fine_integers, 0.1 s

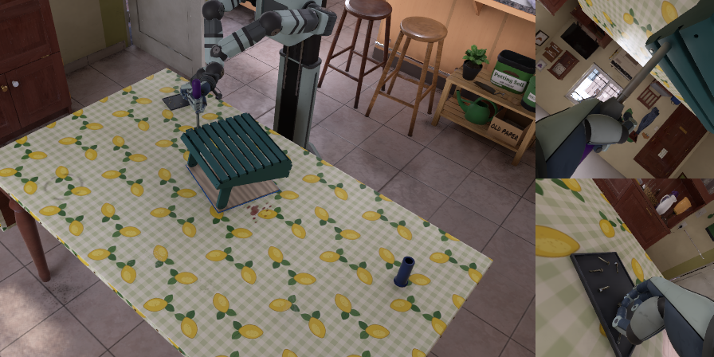R 467 -196 -1, 0 0 -100, 2 -100 0, 0, tips 15 33 89, 16 45 90, 6 37 56, -8 35 50. L 752 196 296, 50 86 -13, -85 51 10, 0, tips 29 -52 87, 16 -30 59, 4 -29 58, -8 -26 54. Base. Camera 1823 1338 1449, -58 -44 -69, -65 75 7
46741,-19560,-107,-31402,-302,33,0,1493,3341,8893,1611,4510,8974,563,3693,5641,-829,3521,5033,75216,19560,29601,-8046,15856,8414,0,2934,-5217,8692,1644,-2979,5904,449,-2893,5843,-767,-2608,5441,0,0,0

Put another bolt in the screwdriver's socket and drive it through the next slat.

46744,-19559,-286,-31388,-298,76,0,1496,3578,8806,1614,4366,8973,562,3744,5612,-829,3516,4933,75197,19500,29033,-7952,15860,8494,0,2850,-5387,8605,1839,-3785,4711,458,-3814,4871,-765,-3527,4270,10,14,1
